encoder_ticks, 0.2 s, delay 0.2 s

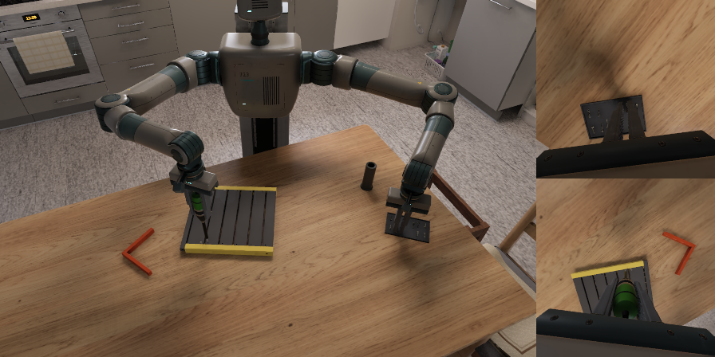R joints 99 30 -89 87 -82 96 -102, 662 -158 191, 0 0 -100, -34 -94 0, 37. L joints 90 67 -99 95 -91 80 13, 581 492 25, 0 0 -100, -27 -96 0, 9. Torso joints 593. Base. Camera 1431 92 1114, -70 -4 -71, -4 100 -2
3177,2388,1041,3040,1113,3142,885,37,3069,2806,921,3129,1011,2964,2192,9,593,0,0,2048

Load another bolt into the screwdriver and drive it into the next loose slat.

3169,2391,1038,3046,1106,3135,888,27,3069,2806,921,3129,1011,2964,2192,10,593,0,0,2048
